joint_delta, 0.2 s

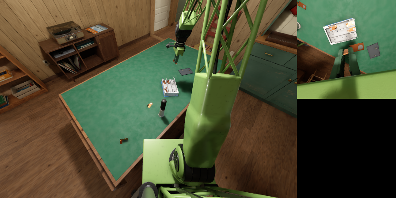R joints 2 29 111 1 40 -97, 764 -28 280, 0 0 -100, 100 7 0, 13. Torso joints 647. Base. Head 0 54. Camera 14 195 799, 59 0 -81, 0 -100 0

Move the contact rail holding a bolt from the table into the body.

R500499501501499498488 B506494502
